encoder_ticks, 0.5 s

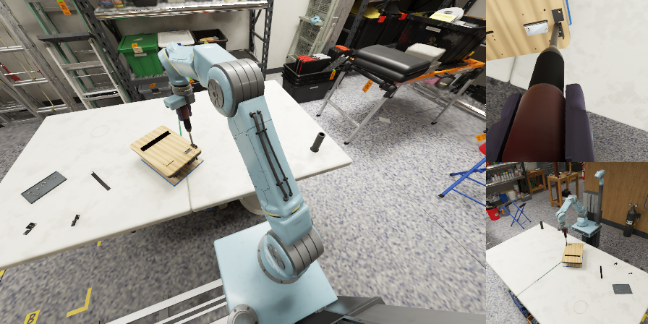R joints -12 38 9 66 -30 94 136, 627 177 273, -4 5 -100, 57 -82 -7, 34. Torso joints 452. Base. Camera 11 159 673, 59 -21 -78, -34 -94 0
1915,2476,2145,2799,1706,3116,3597,34,452,0,0,2048

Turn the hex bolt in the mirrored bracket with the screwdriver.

1916,2488,2156,2780,1683,3137,3517,24,452,0,0,2048
